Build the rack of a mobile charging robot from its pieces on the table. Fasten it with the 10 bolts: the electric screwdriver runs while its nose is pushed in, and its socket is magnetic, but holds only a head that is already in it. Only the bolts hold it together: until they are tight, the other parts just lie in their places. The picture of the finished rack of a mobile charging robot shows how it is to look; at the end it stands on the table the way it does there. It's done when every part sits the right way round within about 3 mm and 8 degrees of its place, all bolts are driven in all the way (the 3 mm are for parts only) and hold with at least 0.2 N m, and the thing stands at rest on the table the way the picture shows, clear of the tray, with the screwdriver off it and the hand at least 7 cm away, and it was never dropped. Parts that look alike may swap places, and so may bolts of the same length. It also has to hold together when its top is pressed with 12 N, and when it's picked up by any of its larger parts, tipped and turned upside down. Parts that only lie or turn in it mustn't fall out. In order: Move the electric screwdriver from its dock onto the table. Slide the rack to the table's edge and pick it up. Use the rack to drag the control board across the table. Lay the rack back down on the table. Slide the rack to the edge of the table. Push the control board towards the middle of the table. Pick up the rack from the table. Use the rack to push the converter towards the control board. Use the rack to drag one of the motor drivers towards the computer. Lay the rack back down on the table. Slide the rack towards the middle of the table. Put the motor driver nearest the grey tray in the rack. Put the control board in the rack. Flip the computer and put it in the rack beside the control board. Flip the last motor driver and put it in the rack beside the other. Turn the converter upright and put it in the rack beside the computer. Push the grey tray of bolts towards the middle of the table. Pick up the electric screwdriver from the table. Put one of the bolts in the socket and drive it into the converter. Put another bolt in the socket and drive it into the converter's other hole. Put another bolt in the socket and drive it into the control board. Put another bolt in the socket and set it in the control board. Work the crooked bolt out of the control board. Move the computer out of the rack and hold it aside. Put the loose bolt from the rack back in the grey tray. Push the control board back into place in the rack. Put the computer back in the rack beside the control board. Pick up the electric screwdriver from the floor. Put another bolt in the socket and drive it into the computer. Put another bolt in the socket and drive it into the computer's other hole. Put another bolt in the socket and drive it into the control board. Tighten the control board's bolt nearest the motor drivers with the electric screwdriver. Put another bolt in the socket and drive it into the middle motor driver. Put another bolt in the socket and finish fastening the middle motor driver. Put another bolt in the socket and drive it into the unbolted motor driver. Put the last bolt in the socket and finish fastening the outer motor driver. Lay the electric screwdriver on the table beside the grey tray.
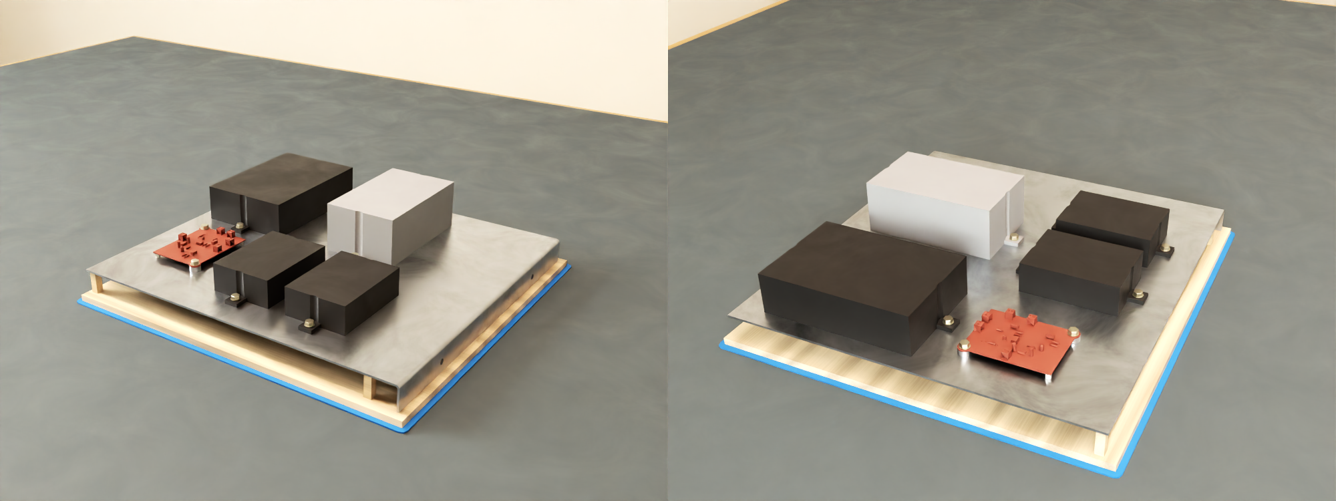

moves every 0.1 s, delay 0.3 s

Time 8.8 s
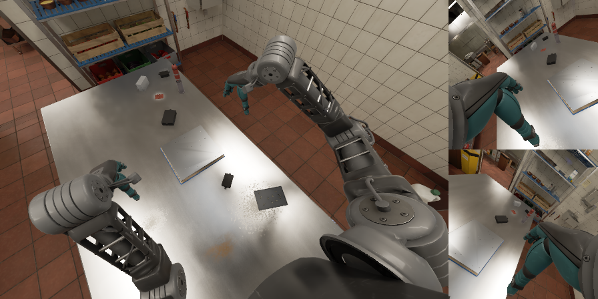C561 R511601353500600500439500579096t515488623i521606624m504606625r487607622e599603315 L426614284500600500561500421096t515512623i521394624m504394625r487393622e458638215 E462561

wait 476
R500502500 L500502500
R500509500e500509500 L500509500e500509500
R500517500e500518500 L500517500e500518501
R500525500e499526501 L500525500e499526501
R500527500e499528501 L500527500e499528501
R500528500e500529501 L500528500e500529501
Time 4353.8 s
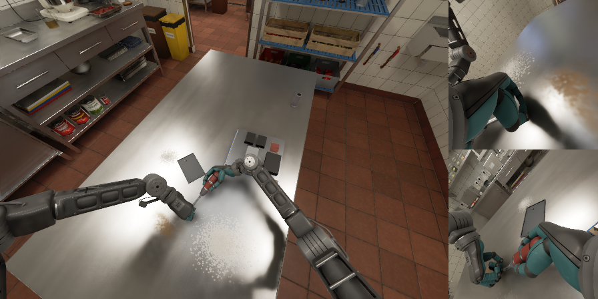C558 R482664306439530427436537568027t515523624i523565625m507566626r490543556e573636247 L460678280511599509425502566000t518461606i519448608m507456569r490459561e375583254 E500558

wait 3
Ri499485495
hold
hold
Ri497486495
Rt504530490
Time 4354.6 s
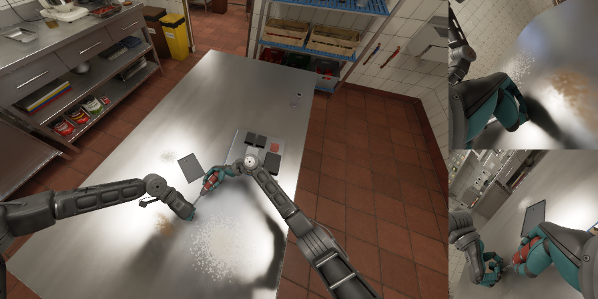C558 R482664306439530427436537568027t515523624i524564625m507566626r490543556e573636247 L460678280511599509425502566000t518460606i519448608m507456569r490459561e375583254 E500558

hold
R498501499
R496502498
R494503497
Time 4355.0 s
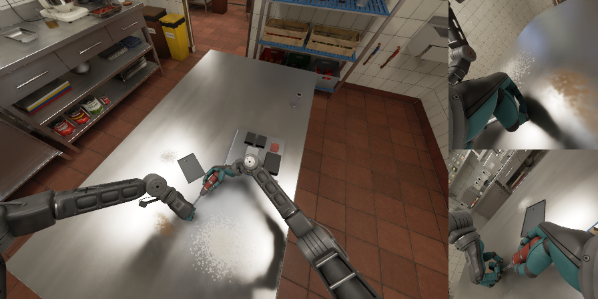C558 R482664306439530427436537568027t515523624i524564625m508566626r490543556e573636247 L460678280511599509425502566000t518460606i519448608m507456569r490459561e375583254 E500558

R495503497 L500499500
R497502498
L500500500
hold
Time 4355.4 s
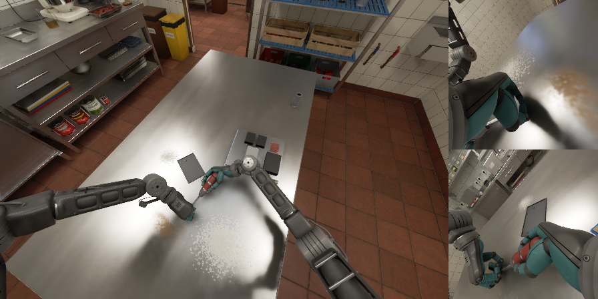C558 R480666305439530427436537568027t515523624i524564625m508566626r490543556e572637247 L460678280511599509425502566000t518460606i519448608m507456569r490459561e375583254 E500558

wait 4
Lt501496498i501504498
L500501501t501494497i501506497m500500497r500500498
hold
Lm500500497r500499497
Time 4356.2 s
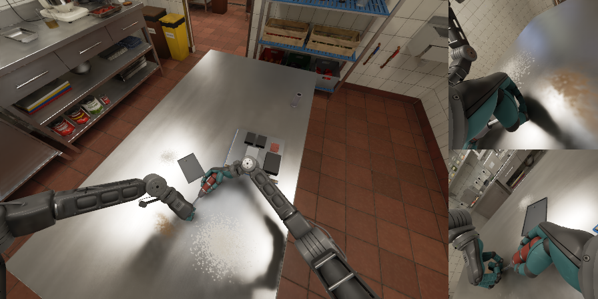C558 R480666304439530427436537568027t515523624i524564625m508566626r490543556e572637246 L460678279511599509425502566000t518460606i519448608m507456569r490459561e375583254 E500558

L500499500m500500497r500499497
Rt504530490m498483492 Li501506496
Lm500499498r500499498
hold
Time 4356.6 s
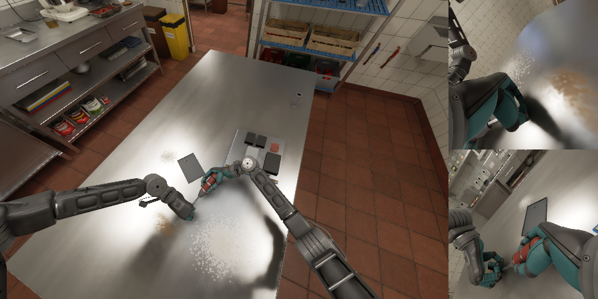C558 R480666304439530427436537568027t515523624i524564625m508566626r490543556e572637246 L460678280511599509425502566000t518460606i519448608m507456566r490458558e375583254 E500558

Rm499483493
hold
R499499500
R498499498
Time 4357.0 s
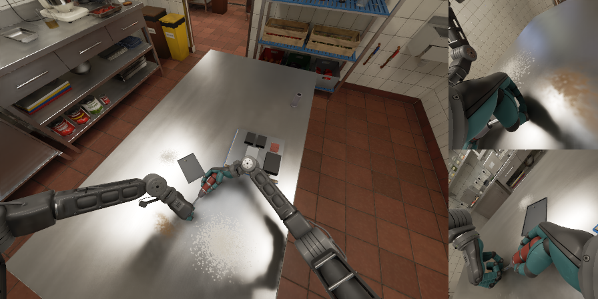C558 R480666304439530427436537568027t516523624i524565625m506566625r490543556e572637246 L460678280511599509425502566000t518460606i519448608m507455563r490457556e375583254 E500558

R498500497t503530490
R498500497
R498500498 L500499500502500498500
R497499498 L500499501505500496500
R496499496 L499499500507500494500t500493496
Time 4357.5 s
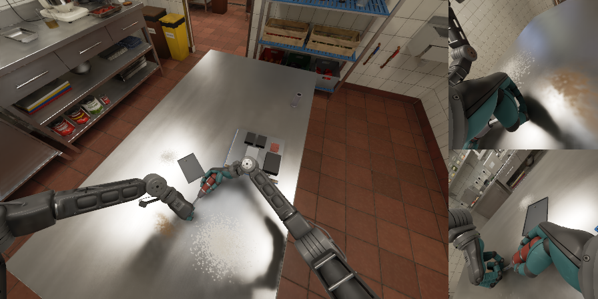C558 R479666304439530427436537568027t516523624i524565625m506566626r490543556e572637246 L460678279511599509425502566000t518460606i519448608m507455563r490457556e375583254 E500558

R496500495 L499500500508500493500
R496500495 L500500500508500492500
R495500494t503530490 L501499501508500493500
R494500494 L501499502506500496500
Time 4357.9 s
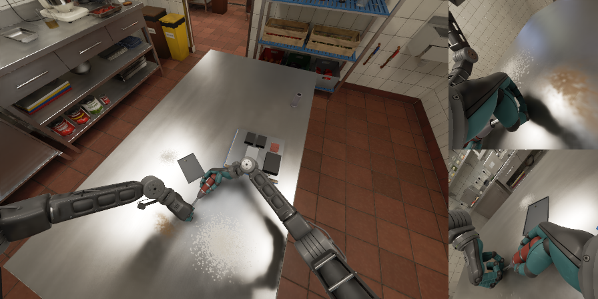C558 R479666303439530427437537568027t516523624i524565625m506566625r490543556e572637245 L459678279515598515425502566000t519461606i519448608m507455563r490457556e373583250 E500558

R494500494 L501498503503500498500
R495500495 L502498503
R497501496 L502499503
hold
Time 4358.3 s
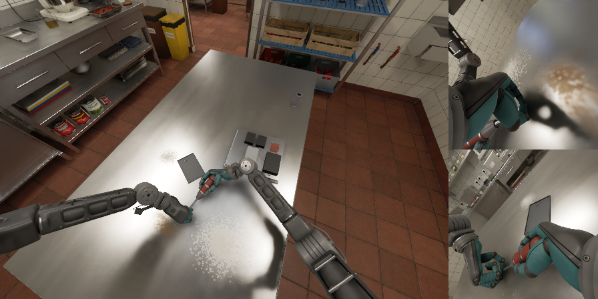C558 R478666302439530427437537568027t515523624i524564625m506566625r490543556e572638245 L459678279523594524425502566000t519461606i519448608m507455563r490457556e370584245 E500558

Lt499496498i501503499
Lm500501501r500501502
Lm500501502r500501503
Lm500501503
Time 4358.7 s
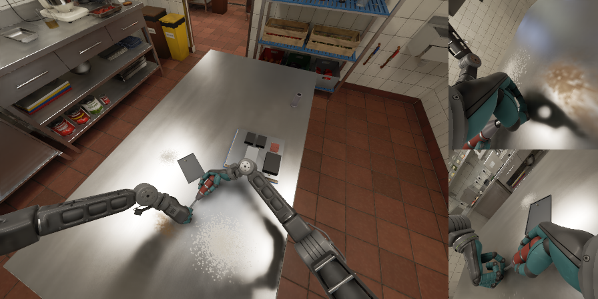C558 R477666301439530427437537568027t515523624i524564625m506566625r490543556e572638244 L459678279524594525425502566000t519460606i519450606m507455563r490457556e369584245 E500558

hold
R499501498 Li500503499r500501501
R500500500 Lt499496498i500502499
R501500501 Lt500498499i500501500r499500500
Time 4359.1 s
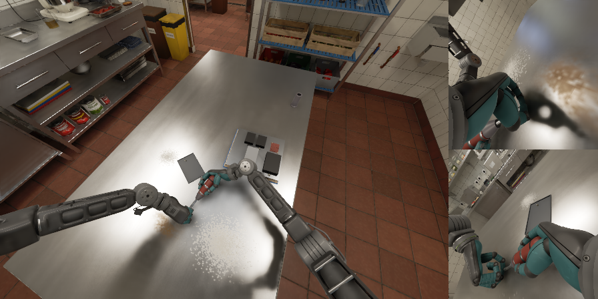C558 R477666301439530427437537568027t515523624i524564625m506566625r490543556e572638244 L459678279524594525425502566000t519460607i520450607m507456565r490458558e369584245 E500558

R501500501500499500500 Lt500501500i500499501r500499499
R501501501 Lt500503500i500497501
Lt500505500i500495501
Lt499508500i499489501m500500503r500501503
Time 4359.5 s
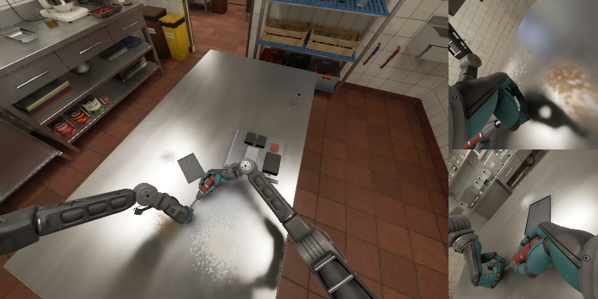C558 R478666302439530427437537568027t515523624i524564625m506566626r490543556e572638245 L459678279524594525425502566000t519461607i520450606m507456566r490459559e369584245 E500558

Lt499505500i499489501m500500505r500501505
Lt499501499i498491500m500500506r500501505
R500499500 Li499498500r500501504
Lt499499500i499502500m499500503r500501503
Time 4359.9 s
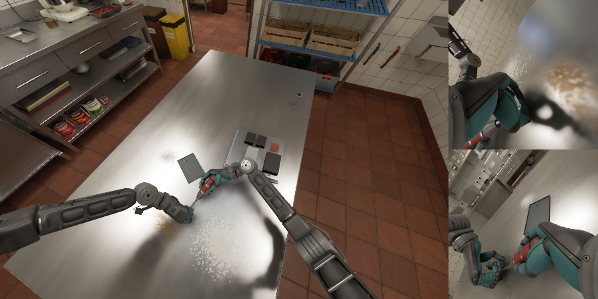C558 R478666302439530426436537568027t516523624i524564625m506566626r490543556e572638245 L460678280524594525425502566000t519466607i520445607m507456567r490458559e369584245 E500558

Rt502530490
hold
hold
hold
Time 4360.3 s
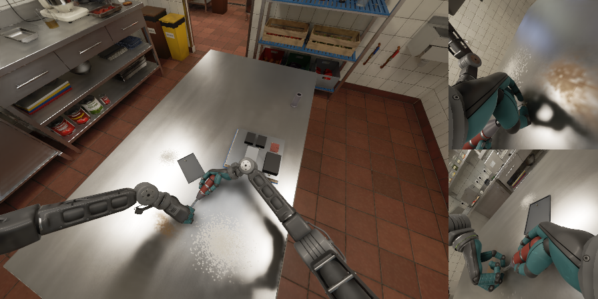C558 R478666302439530426436537568027t516523624i524564625m506566626r490543556e571638245 L460677280524594525425502566005t518467606i518438608m507456573r490460565e370584245 E500558

hold
hold
hold
hold
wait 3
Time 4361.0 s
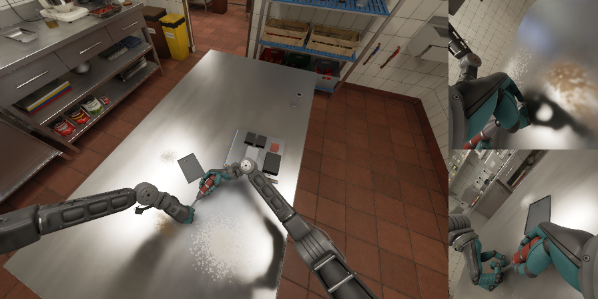C558 R478666302439530426436537568027t515523624i524564625m506566626r490543556e572638245 L460677280524594525425502566004t518467607i518439608m506456574r490460566e370584245 E500558

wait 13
Rm500484493
hold
hold
hold
hold
hold
hold
hold
hold
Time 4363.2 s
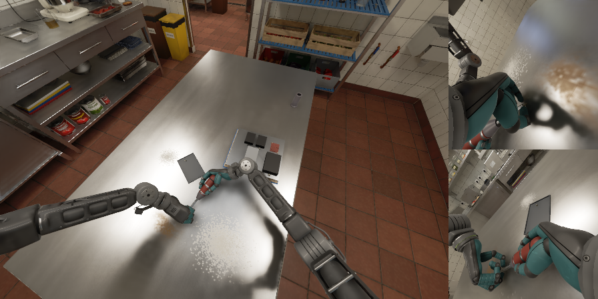C558 R478666302439530426436537568027t515523624i524564625m507566626r490543556e571638245 L460677280524594525425502566004t518467607i518439608m506456574r490460566e370584245 E500558

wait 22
Rt503530490
hold
hold
hold
hold
hold
hold
hold
hold
hold
hold
hold
Ri498486496
hold
hold
hold
hold
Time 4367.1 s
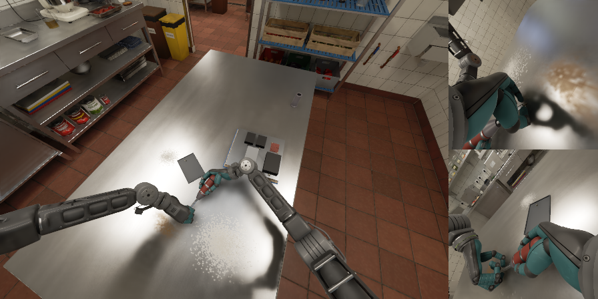C558 R478666302439530426436537568027t515523624i524564625m507566626r490543556e572638245 L460677280524594525425502566004t518467607i518439608m506456574r490460566e370584245 E500558

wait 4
Rt504530490
hold
hold
Ri497486495
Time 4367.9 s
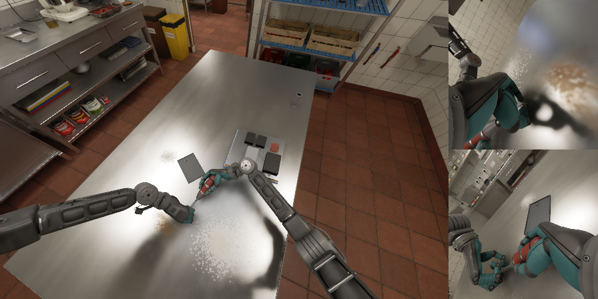C558 R478666302439530426436537568027t515523624i524564625m507566626r490543556e572638245 L460677280524594525425502566004t518467607i518439608m506456574r490460566e370584245 E500558

hold
hold
hold
hold
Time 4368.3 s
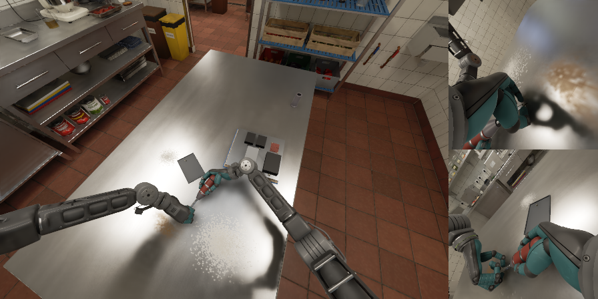C558 R478666302439530426436537568027t516523624i524564625m507566626r490543556e572638245 L460677280524594525425502566004t518467607i518439608m506456574r490460566e370584245 E500558

hold
hold
hold
hold
Rt503530490
hold
hold
hold
hold
hold
hold
Ri498486495
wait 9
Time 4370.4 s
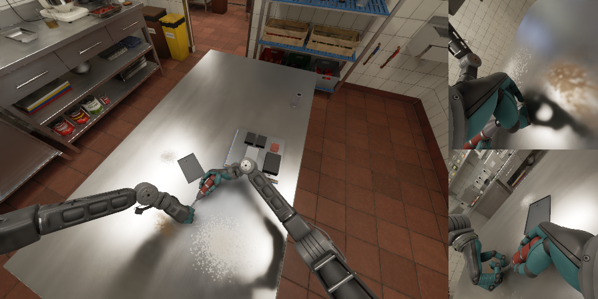C558 R478666302439530426436537568027t516523624i524564625m507566626r490543556e572638245 L460677280524594525425502566004t518467607i518439608m506456574r490460566e370584245 E500558

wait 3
Rt502530489
hold
hold
Rt503530490
hold
hold
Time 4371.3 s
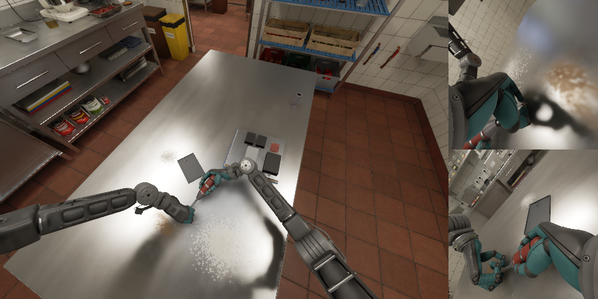C558 R478666302439530426436537568027t515523624i524564625m507566626r490543556e572638245 L460677280524594525425502566004t518467607i518439608m506456574r490460566e370584245 E500558

hold
hold
hold
hold
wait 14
